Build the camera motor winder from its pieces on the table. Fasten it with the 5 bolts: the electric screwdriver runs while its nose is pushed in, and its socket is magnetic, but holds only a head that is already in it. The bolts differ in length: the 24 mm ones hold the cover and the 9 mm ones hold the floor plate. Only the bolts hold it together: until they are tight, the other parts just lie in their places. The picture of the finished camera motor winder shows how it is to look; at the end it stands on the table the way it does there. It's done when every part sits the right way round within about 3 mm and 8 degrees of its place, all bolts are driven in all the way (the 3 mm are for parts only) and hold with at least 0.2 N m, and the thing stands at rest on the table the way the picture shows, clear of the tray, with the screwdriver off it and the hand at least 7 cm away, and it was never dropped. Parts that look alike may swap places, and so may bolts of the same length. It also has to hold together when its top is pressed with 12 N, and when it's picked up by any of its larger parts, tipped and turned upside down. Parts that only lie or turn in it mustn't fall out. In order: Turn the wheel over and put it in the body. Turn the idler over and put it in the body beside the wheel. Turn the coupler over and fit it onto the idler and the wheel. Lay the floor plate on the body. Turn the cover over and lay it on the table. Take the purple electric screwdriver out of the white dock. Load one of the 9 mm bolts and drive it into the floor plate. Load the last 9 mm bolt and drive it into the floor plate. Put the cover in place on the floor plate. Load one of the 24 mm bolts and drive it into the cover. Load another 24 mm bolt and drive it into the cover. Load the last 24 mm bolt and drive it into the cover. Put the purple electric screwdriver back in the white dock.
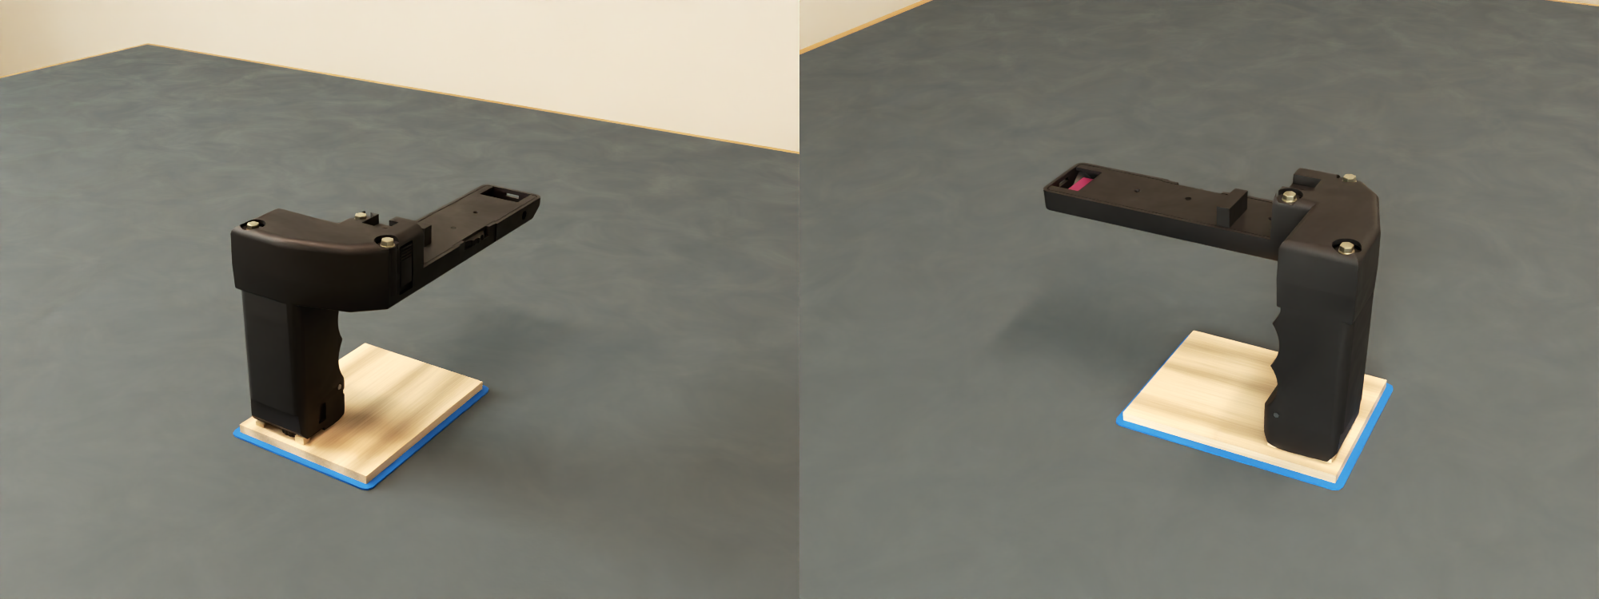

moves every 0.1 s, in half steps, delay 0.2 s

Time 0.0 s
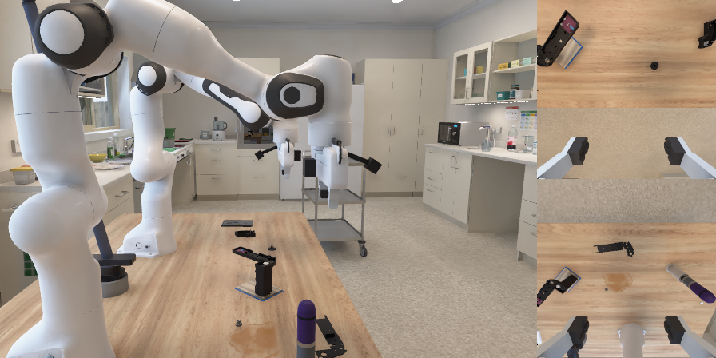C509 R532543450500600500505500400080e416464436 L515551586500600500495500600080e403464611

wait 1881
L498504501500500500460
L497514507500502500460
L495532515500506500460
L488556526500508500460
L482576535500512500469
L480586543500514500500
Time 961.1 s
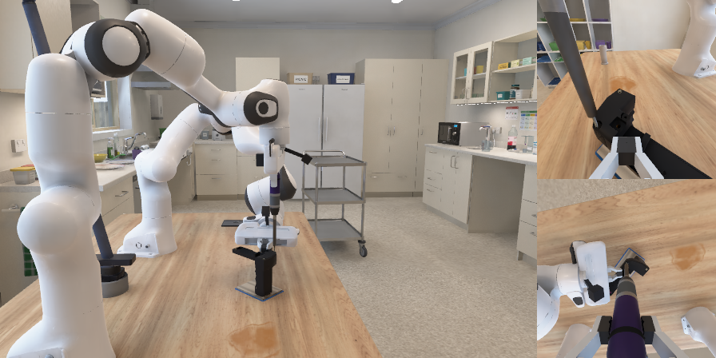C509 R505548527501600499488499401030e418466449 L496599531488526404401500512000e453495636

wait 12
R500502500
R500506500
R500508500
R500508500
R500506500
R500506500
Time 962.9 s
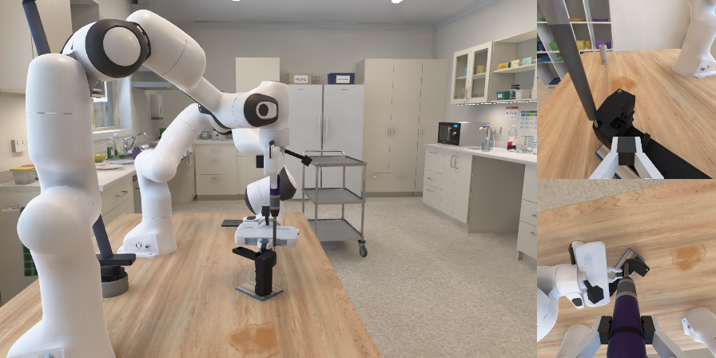C509 R505549527501600499488499401030e419466449 L496599531488526404401500512000e453495636

R500506500
R500508500
R500510500
R500512500
R500512500
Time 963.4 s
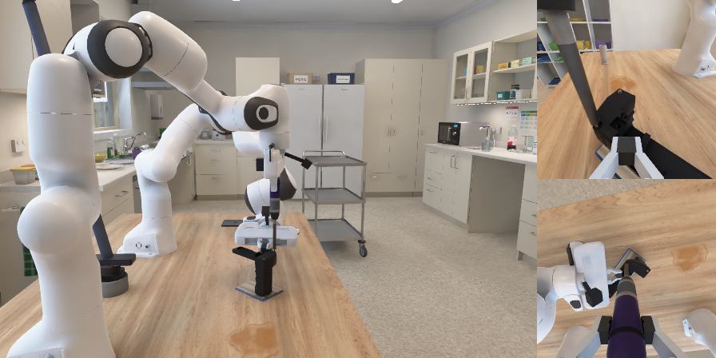C509 R505551527501600499488499401030e419466449 L496599531488526404401500512000e453495636

hold
R500508500
R500510500
hold
hold
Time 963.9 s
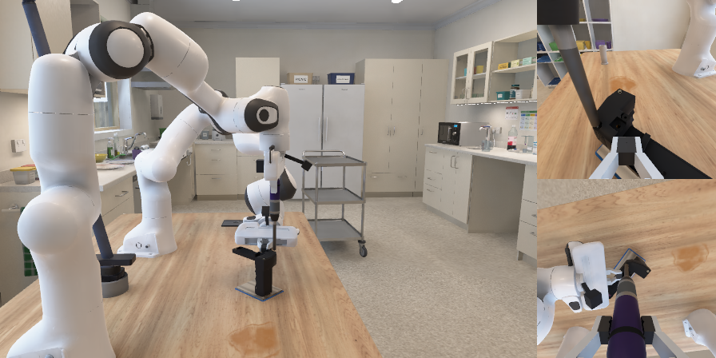C509 R505552527501600499487499401030e420467449 L496599531488526404401500512000e453495636

R499510498
hold
hold
R500510500
hold
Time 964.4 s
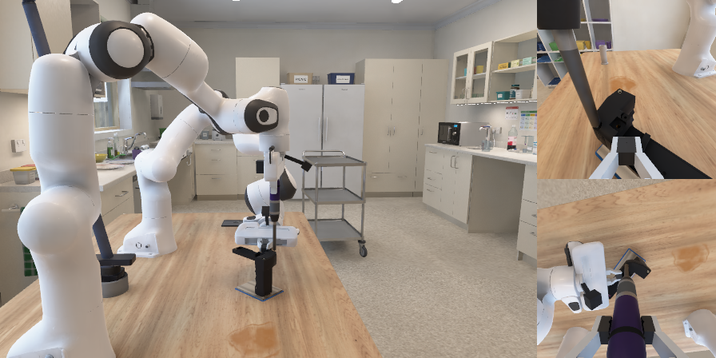C509 R505553527501600499488499401030e420467449 L496599531488526404401500512000e453495636

hold
hold
R499510498
hold
R500510500
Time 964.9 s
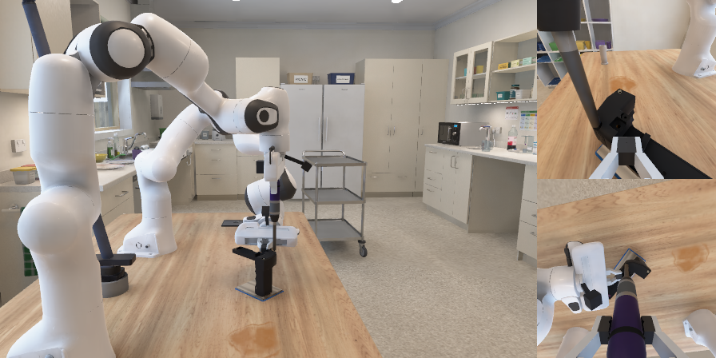C509 R505553527501600499488499401030e420467449 L496599531488526404401500512000e453495636

hold
hold
hold
hold
hold
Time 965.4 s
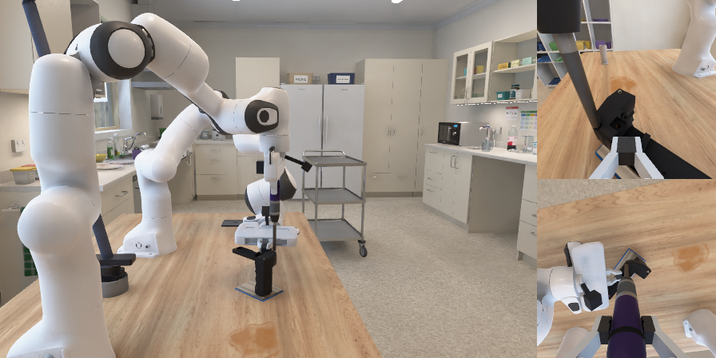C509 R505553527501600499488499401030e420467449 L496599531488526404401500512000e453495636

R499510498
hold
hold
R500512500
hold
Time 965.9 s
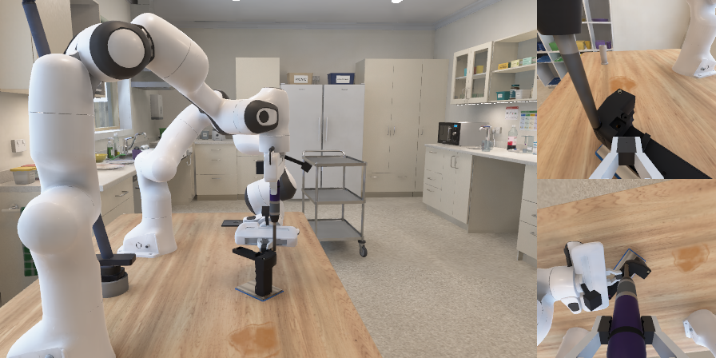C509 R505553527501600499488499401030e420467449 L496599531488526404401500512000e453495636

hold
hold
hold
hold
R499512498
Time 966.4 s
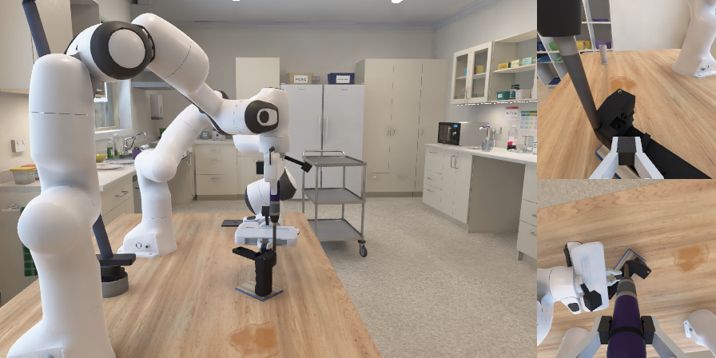C509 R505553527501600499488499401030e420467449 L496599531488526404401500512000e453495636

hold
hold
hold
hold
hold
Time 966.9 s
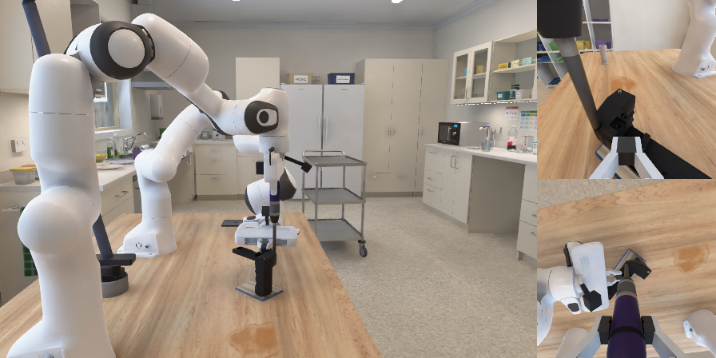C509 R505553527501600499488499401030e420467449 L496599531488526404401500512000e453495636

hold
hold
hold
hold
R500512500
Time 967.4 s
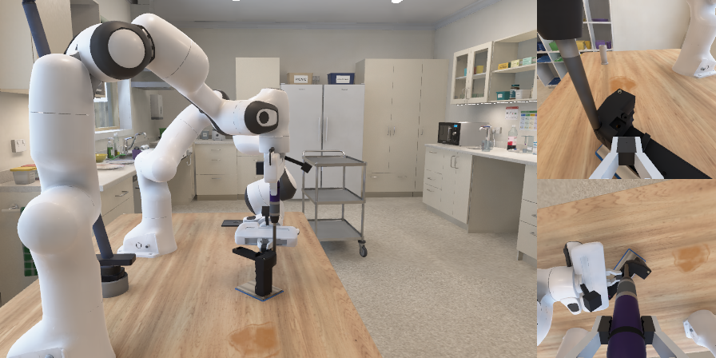C509 R505554527501600499488499401030e420467449 L496599531488526404401500512000e453495636

hold
hold
hold
hold
hold
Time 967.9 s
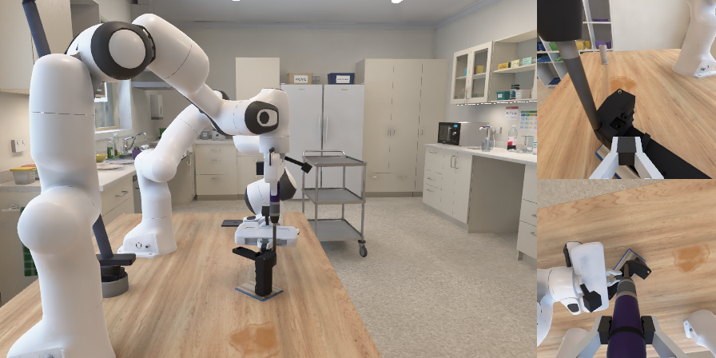C509 R505554527501600499488499401030e421467449 L496599531488526404401500512000e453495636

hold
hold
hold
hold
hold
